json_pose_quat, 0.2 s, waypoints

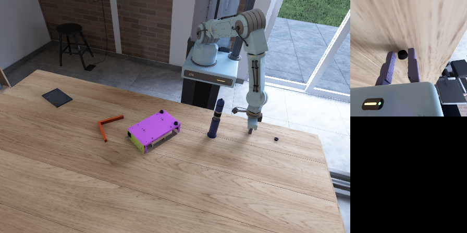R 435 332 21, 1 13 -99, -100 0 -1, 27. Base. Camera 1322 106 825, -71 -14 -69, -26 96 7
{"arm": {"position": [0.435, 0.332, 0.021], "rotation": [0.051, -0.705, 0.706, 0.042], "gripper": 0.027}, "base": [0.000, 0.000, 0.000]}

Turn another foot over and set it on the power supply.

{"arm": {"position": [0.436, 0.330, 0.018], "rotation": [0.102, -0.700, 0.701, 0.091]}}
